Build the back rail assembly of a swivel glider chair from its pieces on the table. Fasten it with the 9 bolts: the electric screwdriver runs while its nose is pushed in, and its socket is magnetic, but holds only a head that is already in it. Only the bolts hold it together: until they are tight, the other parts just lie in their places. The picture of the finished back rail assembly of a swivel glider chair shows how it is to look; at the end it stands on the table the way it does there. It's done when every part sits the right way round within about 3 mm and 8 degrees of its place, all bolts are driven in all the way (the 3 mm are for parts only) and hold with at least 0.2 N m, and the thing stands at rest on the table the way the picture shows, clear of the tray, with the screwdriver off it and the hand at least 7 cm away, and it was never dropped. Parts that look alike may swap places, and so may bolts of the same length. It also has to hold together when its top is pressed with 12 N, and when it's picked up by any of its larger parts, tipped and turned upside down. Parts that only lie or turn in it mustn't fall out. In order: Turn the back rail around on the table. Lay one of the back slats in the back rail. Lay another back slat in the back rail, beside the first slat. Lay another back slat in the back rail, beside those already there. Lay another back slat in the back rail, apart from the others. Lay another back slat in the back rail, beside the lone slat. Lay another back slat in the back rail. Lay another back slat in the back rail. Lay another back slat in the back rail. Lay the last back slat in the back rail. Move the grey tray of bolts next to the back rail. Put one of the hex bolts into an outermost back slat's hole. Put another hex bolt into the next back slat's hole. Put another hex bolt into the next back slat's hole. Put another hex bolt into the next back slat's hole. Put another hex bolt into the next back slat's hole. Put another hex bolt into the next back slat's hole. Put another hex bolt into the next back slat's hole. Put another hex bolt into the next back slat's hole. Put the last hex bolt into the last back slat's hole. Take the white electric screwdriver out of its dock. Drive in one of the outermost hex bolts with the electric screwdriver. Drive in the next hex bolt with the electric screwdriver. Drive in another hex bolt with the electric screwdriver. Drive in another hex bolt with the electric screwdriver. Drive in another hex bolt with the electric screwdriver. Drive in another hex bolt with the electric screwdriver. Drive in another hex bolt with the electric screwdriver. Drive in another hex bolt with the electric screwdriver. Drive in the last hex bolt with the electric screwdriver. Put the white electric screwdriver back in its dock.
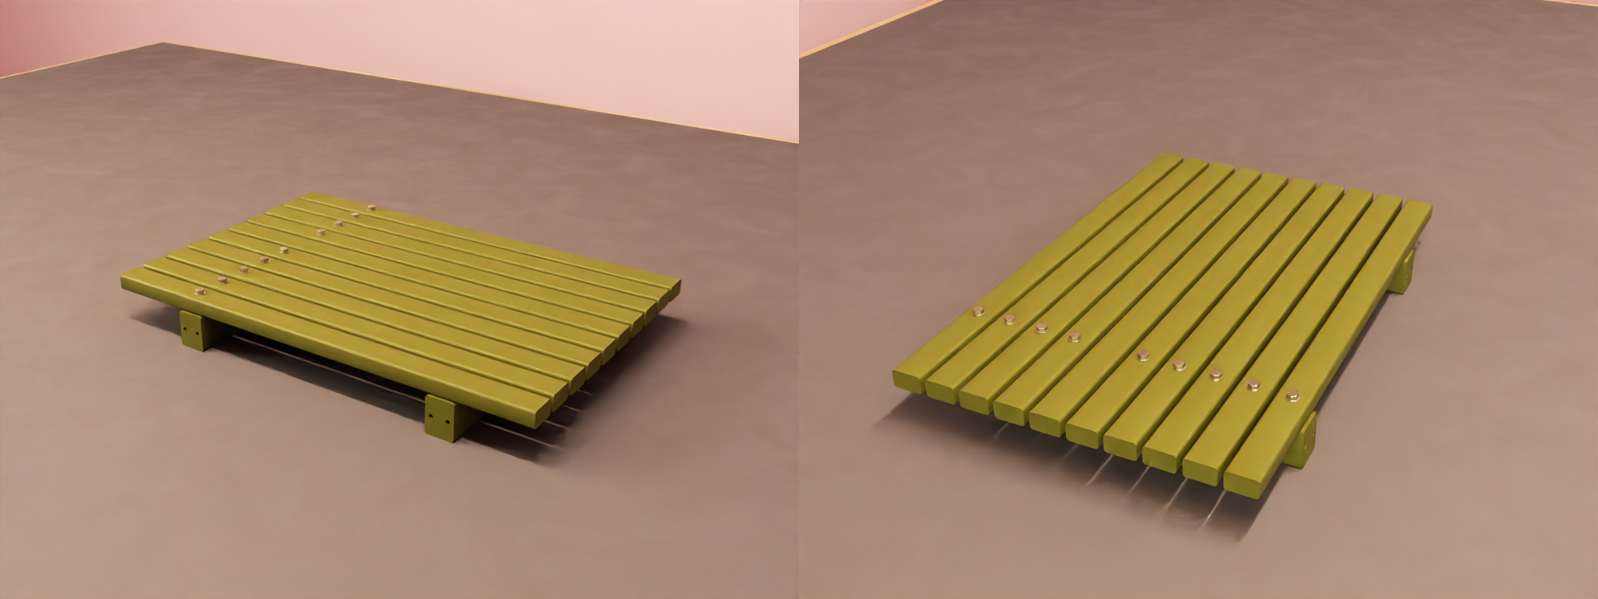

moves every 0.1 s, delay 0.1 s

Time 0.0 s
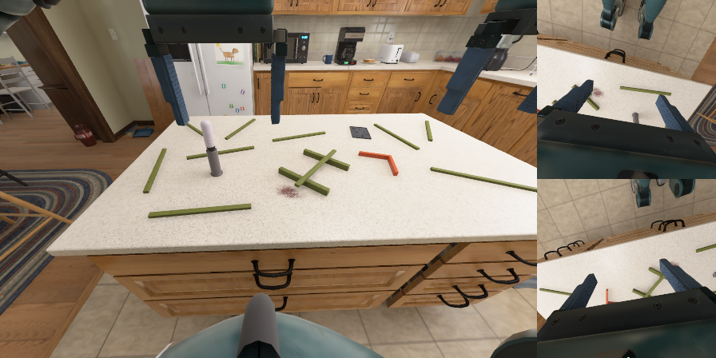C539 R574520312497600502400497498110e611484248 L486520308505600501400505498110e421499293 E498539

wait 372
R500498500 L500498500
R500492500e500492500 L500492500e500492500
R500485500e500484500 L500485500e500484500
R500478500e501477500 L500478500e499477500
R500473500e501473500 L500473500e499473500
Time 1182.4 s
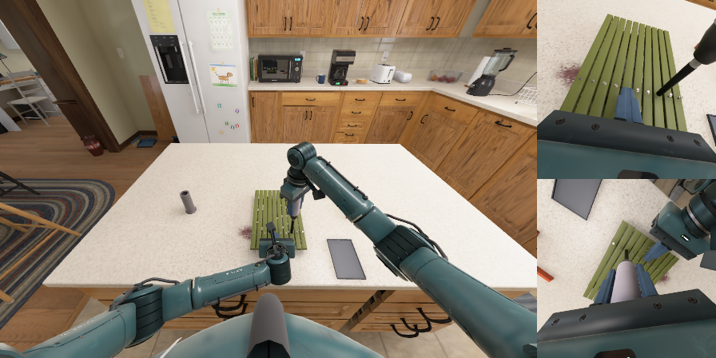C539 R520616349497600498428497431034e568582295 L507646346495557582600504503000e437603275 E500539

hold
hold
hold
hold
R500505500
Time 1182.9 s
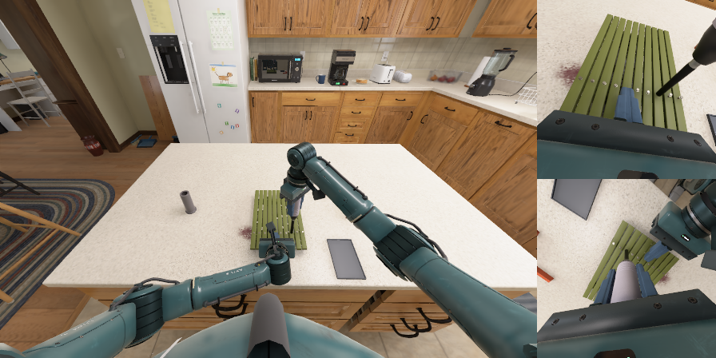C539 R520616349497600498428497431034e567582295 L507646346495557582600504503000e437603275 E500539

hold
hold
R500506501
hold
hold
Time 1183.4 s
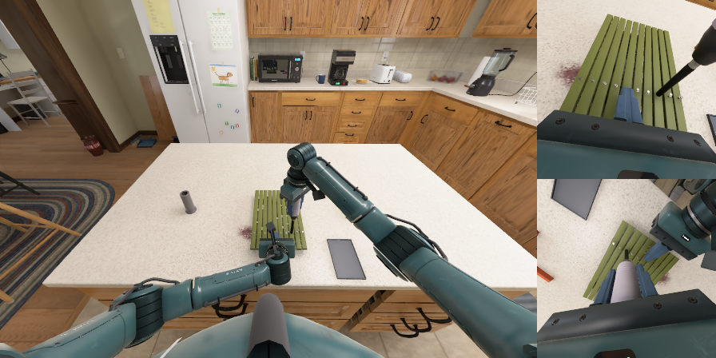C539 R520616349497600498428497431034e568582295 L507646346495557582600504503000e437603275 E500539

hold
hold
hold
hold
R500505500
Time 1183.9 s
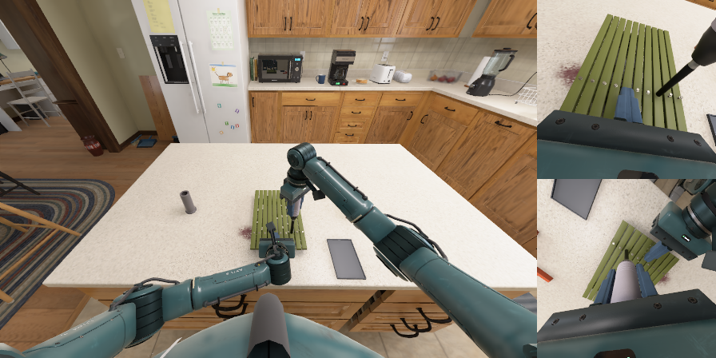C539 R520616349497600498428496431034e567582295 L507646346495557582600504503000e437603275 E500539

hold
Re486514492
R500504501
R500502500
R501498501e505496502
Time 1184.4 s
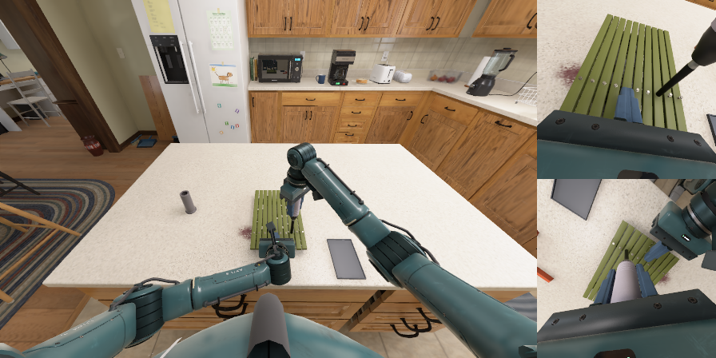C539 R520616349497600498428497431034e564585294 L507646346496557582600504503000e437603275 E500539

R501494501
R501490501e506492505
R501485500
R503488500e507491505
R508495501
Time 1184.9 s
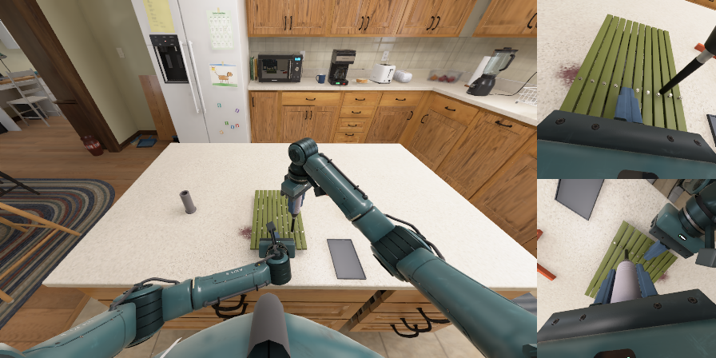C539 R521612349497600498428496431034e566582295 L507646345496557582600504503000e437603275 E500539

R512500501e515496500
R511501500500500501500
R509500500e512497499
R504500500
hold
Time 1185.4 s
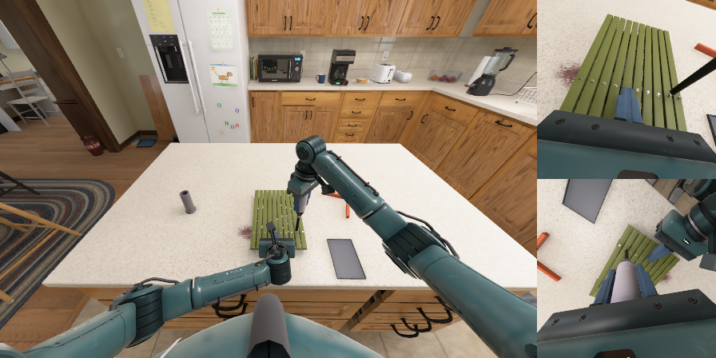C539 R525611349496600498428496431034e572580295 L507646345495557582600504503000e437603275 E500539

hold
hold
hold
hold
hold
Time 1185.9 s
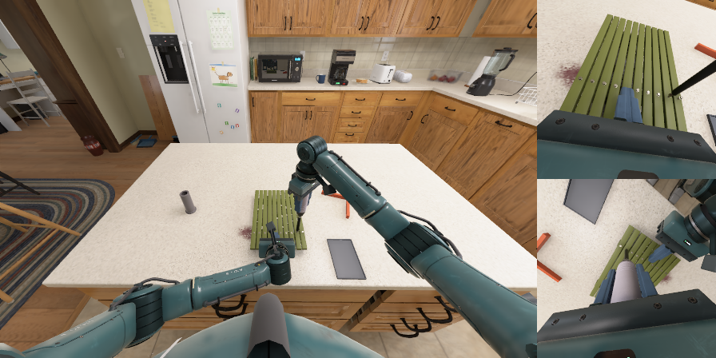C539 R526611349496600498428496431034e573580295 L507646345495557582600504503000e437603275 E500539

hold
hold
hold
hold
hold
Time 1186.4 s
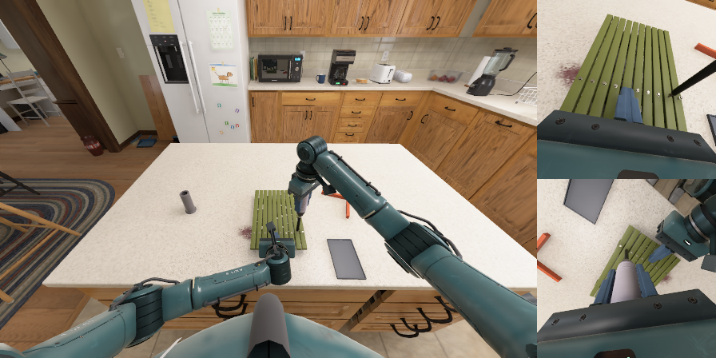C539 R526611349496600498428496431034e573580295 L507646345495557582600504503000e437603275 E500539

hold
hold
hold
hold
hold
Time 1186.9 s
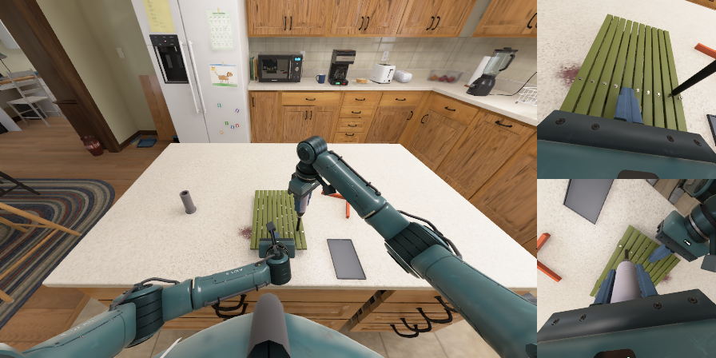C539 R526612349496600498428496431034e573580295 L507646345495557582600504503000e437603275 E500539

R499501500
R499503500
R499504500
R500503500
R500502500
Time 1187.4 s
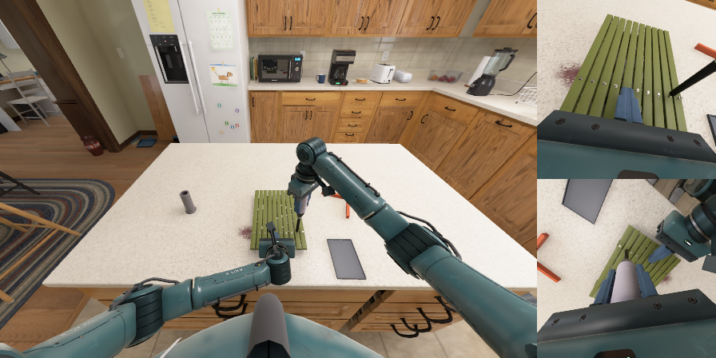C539 R525613349496600498428496431034e573580295 L507646345495557582600504503000e437603275 E500539

R500501501500501499500
R500501501500508499500
R500501500500515500500
R500502500500519500500
R500501500500519500500
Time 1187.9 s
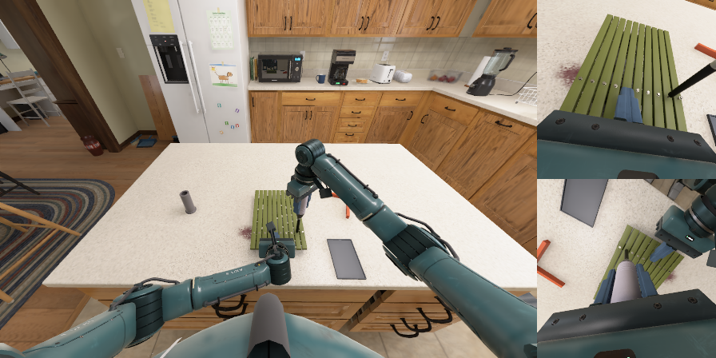C539 R525614349496600499418497442034e571582294 L507646345495557582600504503000e437603275 E500539

R500502500500519500500
R500502500500520500500
R500502500500519500500
R500502500500519500500
R500502500500519500500
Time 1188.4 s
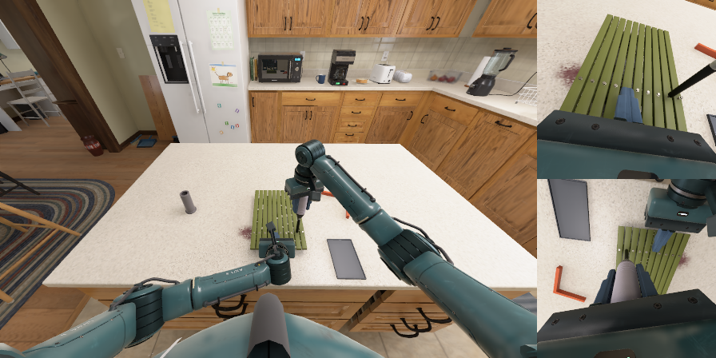C539 R525614350497600501404497471034e570584294 L507646346496557582600504503000e437603275 E500539

R500501501500518500500
R500501501499511500500
hold
R500501500500501500500
hold
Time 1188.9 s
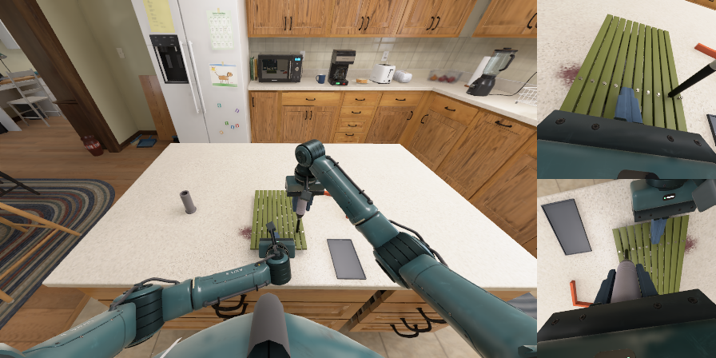C539 R525614350497600501400497495034e568585293 L507646345495557582600504503000e437603275 E500539

hold
Re495504497
R500502500500495500500
R500503500500488500500
R500504500499482500500
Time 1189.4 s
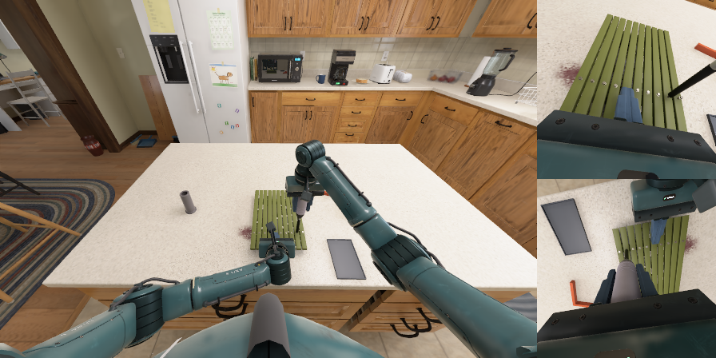C539 R525614350497600502400497493034e566586292 L507646345496557582600504503000e437603275 E500539

R500504501499480500500
R500504500499480500500
R500504500499480500500
R500504500500480500500
R501504500499481500500
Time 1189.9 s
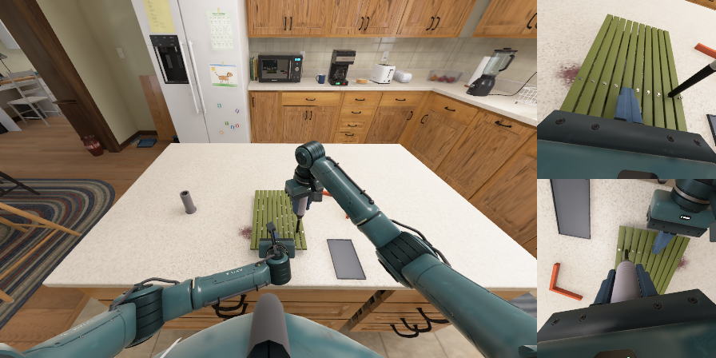C539 R525615349497600500408497460034e569584293 L507646346495557582600504503000e437603275 E500539

R501505500499481500500
R501505500499480500500
R500504500499484500500
R500504500499492500500
hold
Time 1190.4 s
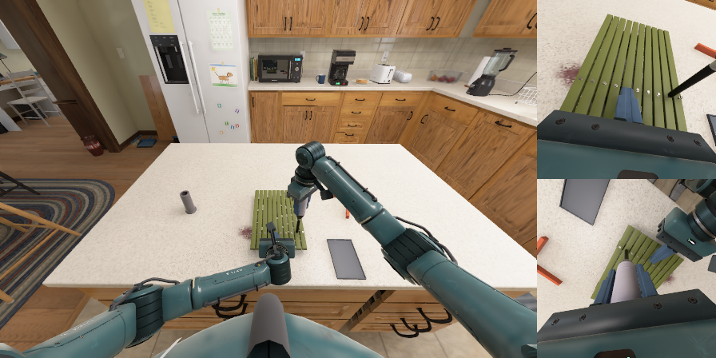C539 R526615349497600499427497432034e571583294 L507646346495557582600504503000e437603275 E500539

hold
R500505500
hold
hold
hold
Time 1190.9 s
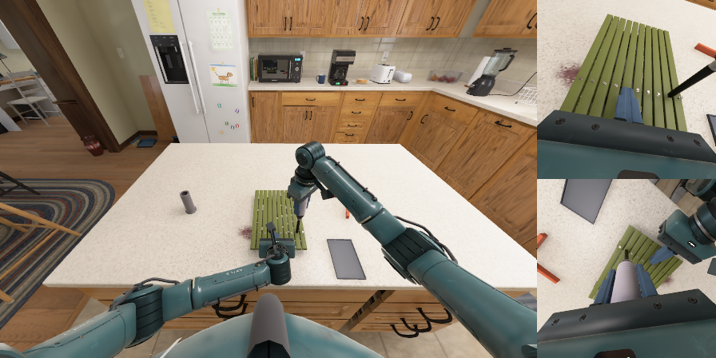C539 R526615349497600499428497431034e572582294 L507646346495557582600504503000e437603275 E500539

R500505500
hold
hold
hold
R500505500
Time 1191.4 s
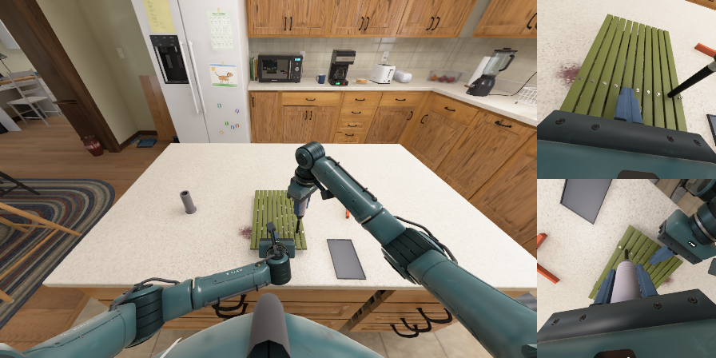C539 R526615349497600499428497431034e571582294 L507646346495557582600504503000e437603275 E500539

hold
hold
hold
R500505500
hold
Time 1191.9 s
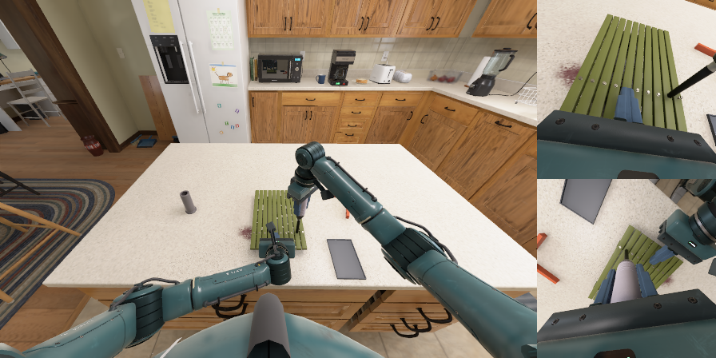C539 R526615349497600499428497431034e571583294 L507646346495557582600504503000e437603275 E500539

hold
R500505500
hold
hold
R500505500
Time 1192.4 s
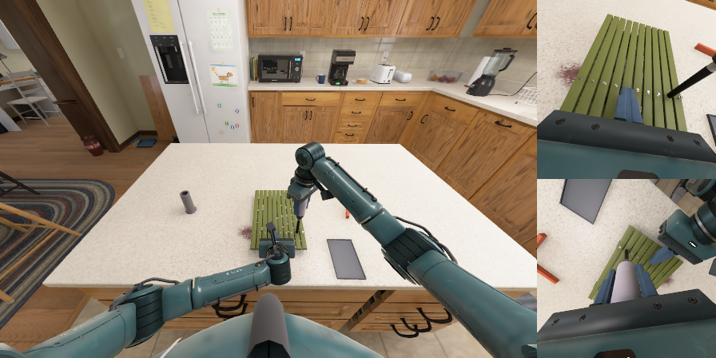C539 R526616349497600499428497431034e571583294 L507646346495557582600504503000e437603275 E500539

hold
hold
R500505500
hold
hold
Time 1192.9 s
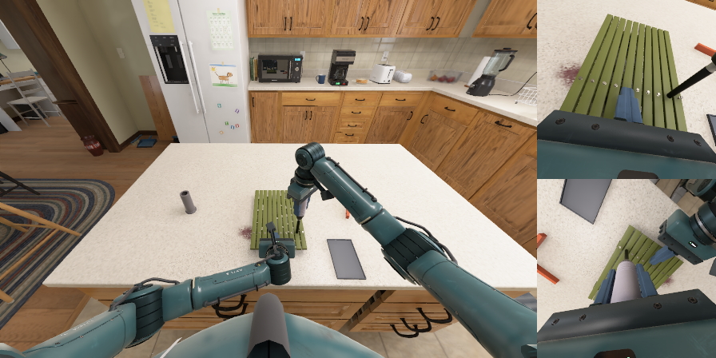C539 R526616349497600499428497431034e571583294 L507646346495557582600504503000e437603275 E500539

R500505500
hold
hold
R500505500
hold
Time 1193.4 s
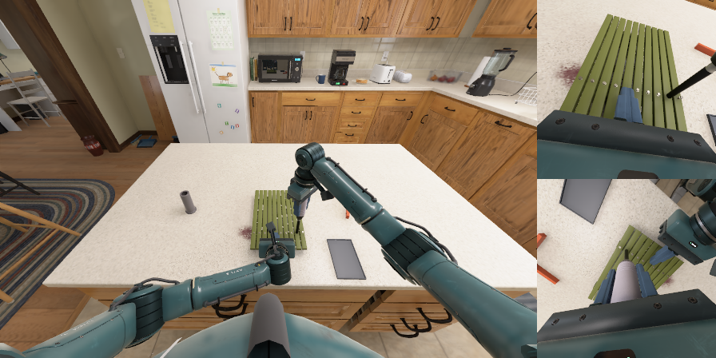C539 R526616349497600499428497431034e571583294 L507646346495557582600504503000e437603275 E500539

hold
R500505500
hold
hold
R500505500
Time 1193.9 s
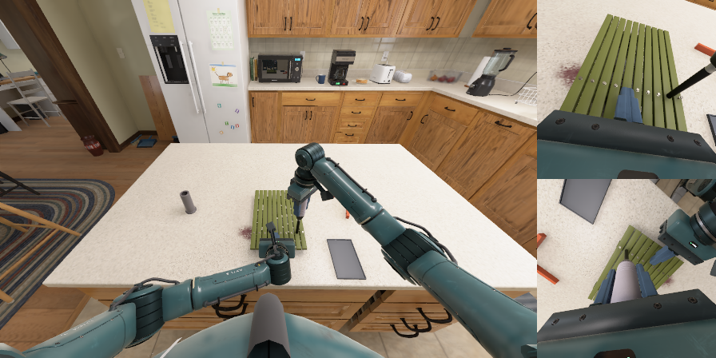C539 R526616349497600499428497431034e571583294 L507646346495557582600504503000e437603275 E500539

hold
hold
R500505500
hold
hold
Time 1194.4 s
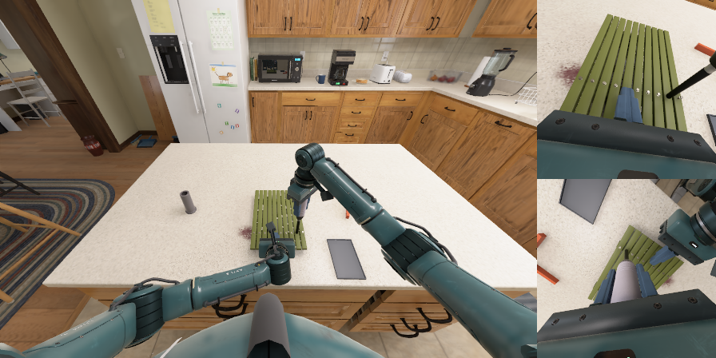C539 R526616349497600499428497431034e571583294 L507646346495557582600504503000e437603275 E500539

hold
hold
hold
hold
Re490511494
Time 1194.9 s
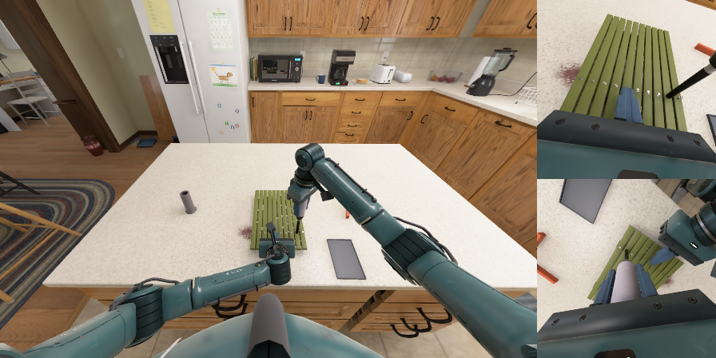C539 R526616349497600499428497430034e572583294 L507646346495557582600504503000e437603275 E500539

R500503500
R500500500e500501499
R500495500
R500492500e506492504
R501487500
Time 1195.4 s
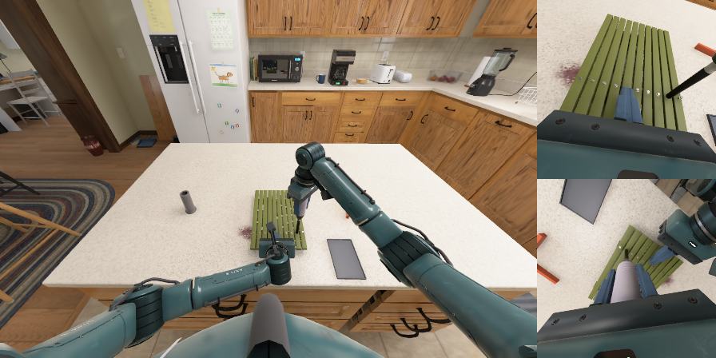C539 R526616349497600499428497431034e570584293 L507646345496557582600504503000e437603275 E500539

R502486500e507490506
R505492500
R511497501e512494500
R512499501500501500500
R511500501500501500500e512494500
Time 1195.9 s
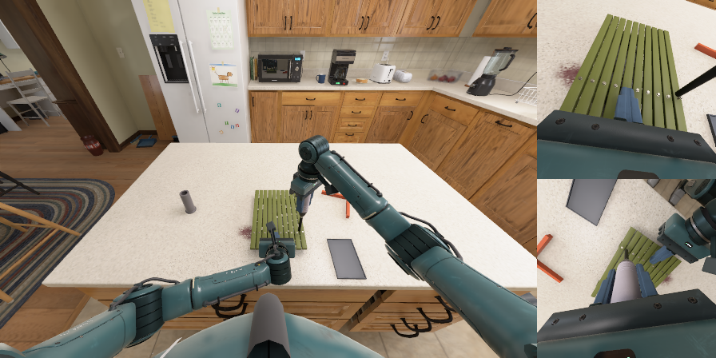C539 R528611348497600498428496431034e574580295 L507646345495557582600504503000e437603275 E500539

hold
R503499501
hold
hold
hold
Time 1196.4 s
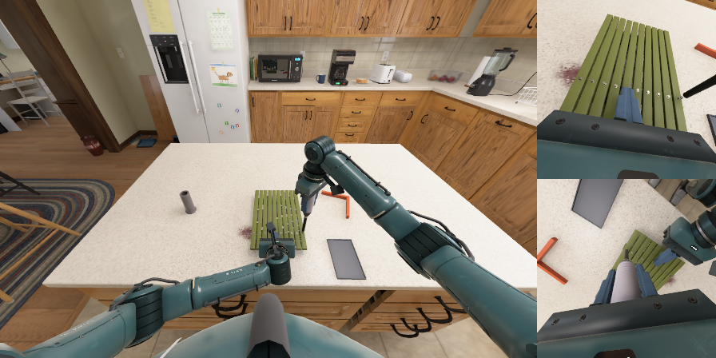C539 R531611348497600498427496431034e577579294 L507646345496557582600504503000e437603275 E500539

hold
hold
hold
hold
hold
